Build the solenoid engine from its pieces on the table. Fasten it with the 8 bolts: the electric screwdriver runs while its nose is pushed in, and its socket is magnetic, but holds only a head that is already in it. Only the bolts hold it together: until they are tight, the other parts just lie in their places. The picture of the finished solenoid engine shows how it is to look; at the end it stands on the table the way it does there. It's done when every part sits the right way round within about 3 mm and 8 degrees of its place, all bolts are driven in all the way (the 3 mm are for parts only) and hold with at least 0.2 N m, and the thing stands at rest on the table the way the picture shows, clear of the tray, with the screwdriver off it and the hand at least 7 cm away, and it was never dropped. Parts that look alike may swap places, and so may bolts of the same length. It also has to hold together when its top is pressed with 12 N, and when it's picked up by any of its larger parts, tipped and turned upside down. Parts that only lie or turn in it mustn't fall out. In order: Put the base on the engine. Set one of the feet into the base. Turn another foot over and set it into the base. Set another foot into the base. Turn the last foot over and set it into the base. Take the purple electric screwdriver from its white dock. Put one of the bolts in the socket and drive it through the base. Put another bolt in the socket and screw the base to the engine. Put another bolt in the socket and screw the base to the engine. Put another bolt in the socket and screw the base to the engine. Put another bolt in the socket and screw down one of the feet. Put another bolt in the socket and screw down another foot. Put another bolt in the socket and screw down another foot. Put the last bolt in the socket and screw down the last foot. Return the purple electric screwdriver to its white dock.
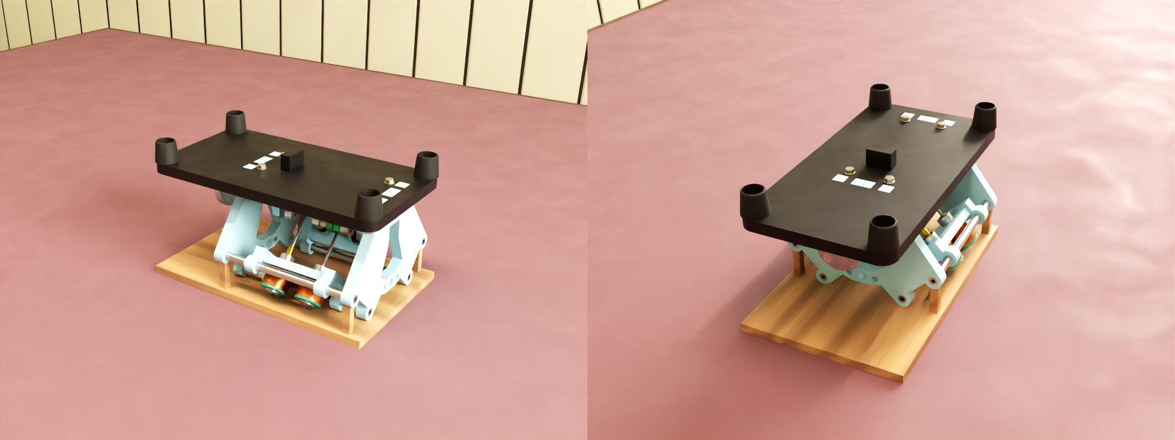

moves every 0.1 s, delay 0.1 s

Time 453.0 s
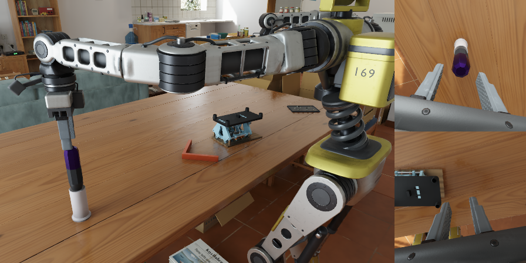C522 R576568573500600500570501571030e648511578 L429575412499600500475500597054e497525386

L500513501
L501522501
L501528501
L500530500
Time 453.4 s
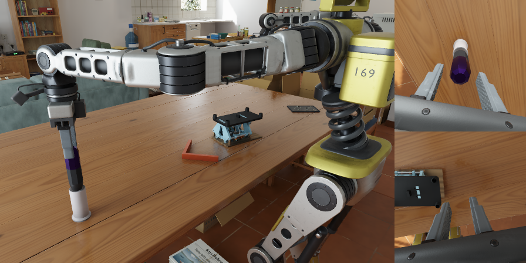C522 R576568573500600500570501571030e648511578 L429583412499600500475500597054e497526386

L500529500
L500524500
L501518500
L500511500
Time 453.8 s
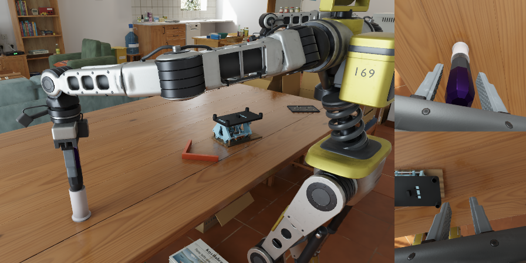C522 R576568573500600500570501571030e648511578 L429594412500600500475500597054e496529387

L500506500
hold
hold
L500499500500500501460
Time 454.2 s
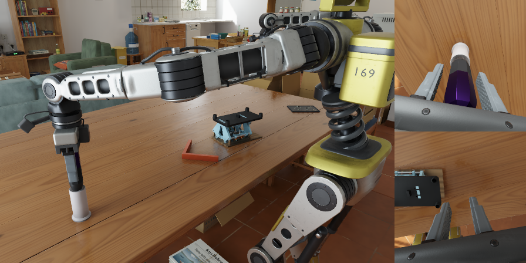C522 R576568573500600500570501571030e648511578 L430597412499600500475500597054e496530388

L500499500500500501460
L500500499500500500460
L500500500500500500490
L500500500500500500490
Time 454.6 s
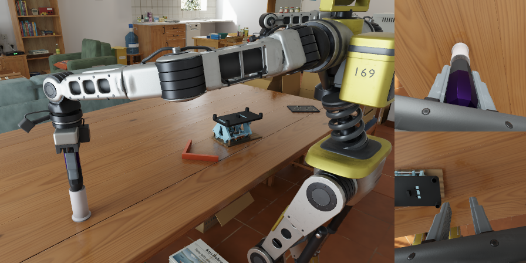C522 R576568573500600500570501571030e648511578 L430596412499600500475500597032e497529387

L500500500500500500490
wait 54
L500499500
L500495500
L500489500
L500479500
L500470500
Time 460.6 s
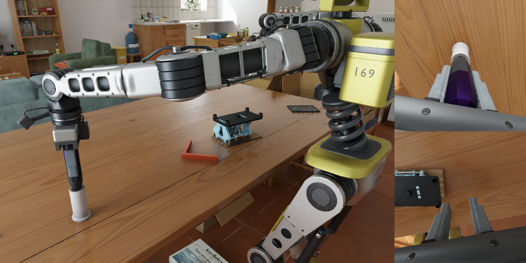C522 R576568573500600500570501571030e648511578 L430593412499600500475500597032e497529387

L500465500
L500463501
L501463502
L504464505
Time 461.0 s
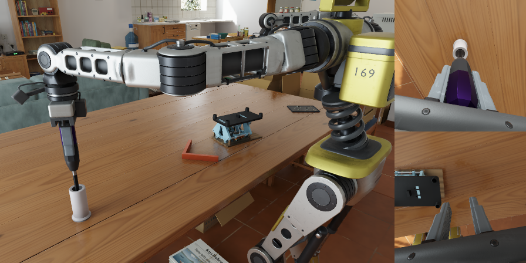C522 R576568573500600500570501571030e648511578 L430578412499600500475500597032e497526386

L510467512
L517470520
L523474529
L528477535
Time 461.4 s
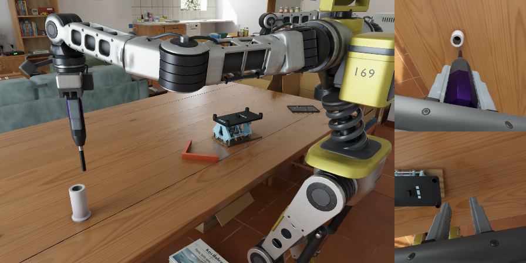C522 R576568573500600500570501571030e648511578 L435565419498600500475500597032e498524385

L530479538
L531481538
L532484539
L533487541
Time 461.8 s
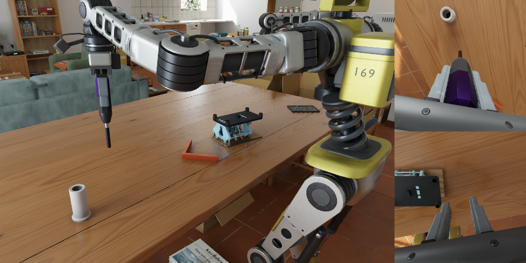C522 R576568573500600500570500571030e648511578 L448556435498600500475500597032e497523386

L534492542e492498513
L533495542
L534499541
L534503541
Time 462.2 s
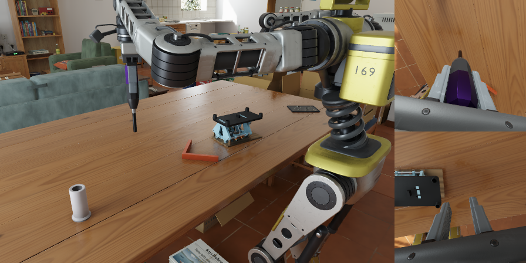C522 R576568573500600500570500571030e648510578 L463553453498600500475499597032e494523391

L534507541
L533511540e490503525
L532513540
L530513539
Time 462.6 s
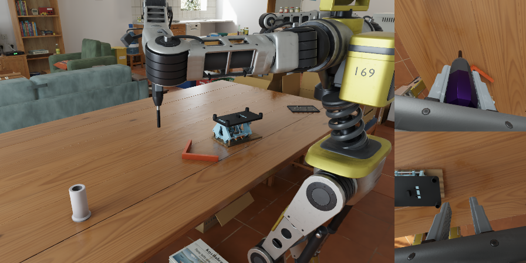C522 R576569573500600500570500571030e648511578 L477558471498600500475499597032e489525402

L528514535
L523513529
L516509520
L509504512
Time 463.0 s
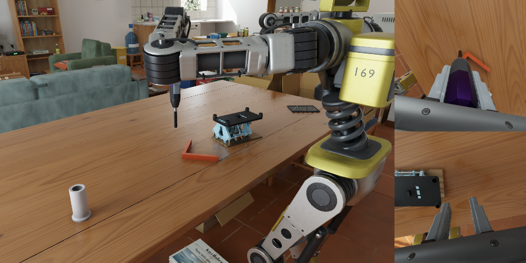C522 R576568573500600500570501571030e648511578 L489564485499600501475499597032e486528414

L504501505
hold
hold
L500498500
hold
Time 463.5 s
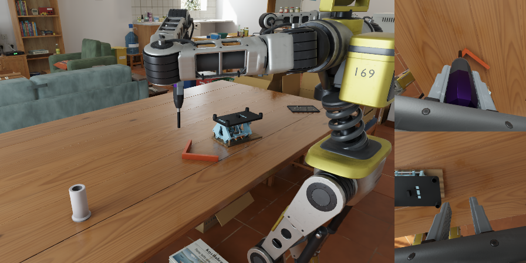C522 R576568573500600500570501571030e648511578 L490564487499600501475499597032e486528417

hold
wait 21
R499500500 L500499499 B495500505
R494500498500499500500 L499499494500498500500 B485500517
R487499494500497500500 L497499485500496500500 B472499531
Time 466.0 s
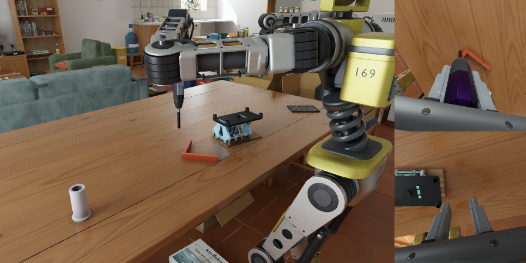C522 R575569572500600499569501572030e647511577 L490565485499600501474499596032e487528416

R481498491500495500500 L496498477501495500500 B460498543
R479499489501494501500 L497498475501495500500 B451498554
R481499489501495501500 L499498476500495500500 B444497562
R484499490500496500500 L499499479500496500500 B439496567
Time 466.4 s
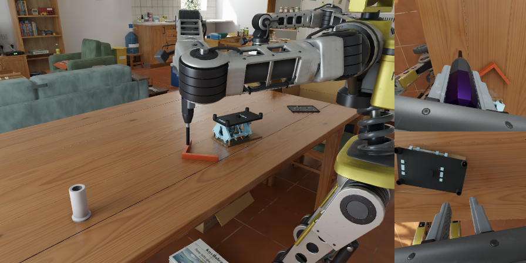C522 R565569550500600500552501585030e636510570 L501564446499600501453498588032e507528383

R489500491500496500500 L501498485500497500500 B436496570
R494500494 L502498491499498500500 B437496570
B440496566
R501500503 L499499503 B446497560
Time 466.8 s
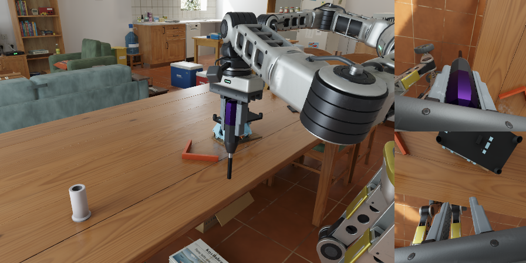C522 R564568517500600500529500596030e627510554 L528564401499600500433499574032e550527341

R505501508499502500500 L498499510500502500500 B454498552
R509501512499503500500 L496499515500503500500 B464498541
R512501516500504500500 L494499519500504500500 B475499528
R513501519500505500500 L493499523499505500500 B488500514
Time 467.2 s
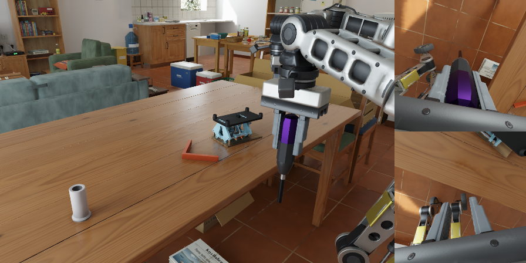C522 R573568501500600499518501598030e630510544 L550564382498600500425499566032e583528322

R515501519500506500500 L491500525500506500500 B497500501
R515501519500506500500e522499511 L491500525500506500500 B501500490
R516500518500505500500 L494499523500505500500 B501500480
R515499515500505500500 L496498520500505500500 B500500471
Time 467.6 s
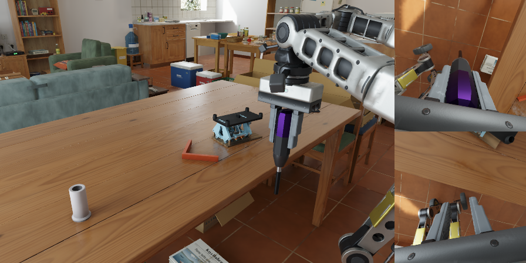C522 R582568509499600500527501596030e640511548 L548564392499600500431499572032e580529328

R514500512500505500500 L496499518500505500500 B499500463
R513500511500504500500 L497499517500504500500 B499500455
R513500510500504499500 L499499516500504501500 B499500447
R513500509500504499500 L499498516500504501500 B500500440
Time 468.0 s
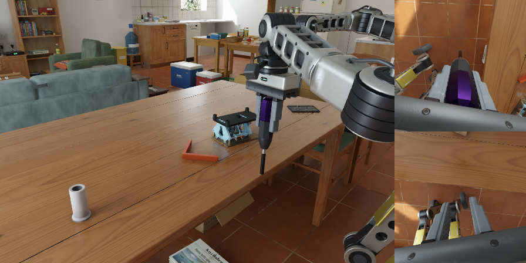C522 R599568524499600500545501590030e662512552 L545564415499600500446499584032e567529346

R513500507500503500500 L500498515500503500500 B500500434
R512500506500502500500 L501499513500503500500 B500500429
R510500505500502500500 L502499510 B500500425
R509500503500502500500 L502499508501502500500 B500500422
